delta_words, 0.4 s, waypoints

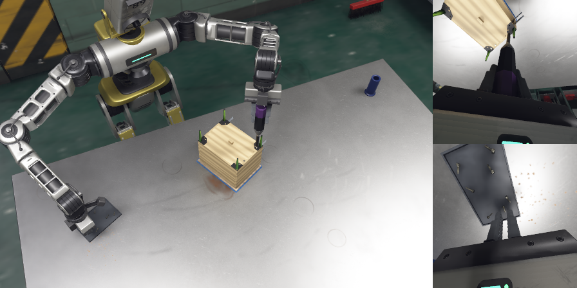R -466 1354 576, -1 100 0, 69 1 -73, 11. L 133 1061 834, -3 95 -30, 99 -1 -12, 34. Base. Camera 2148, -1 82 57, 100 1 0

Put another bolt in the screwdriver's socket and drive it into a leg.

R down 19 tipaway 0 L down 5 tipaway 0 close 10 B500500500
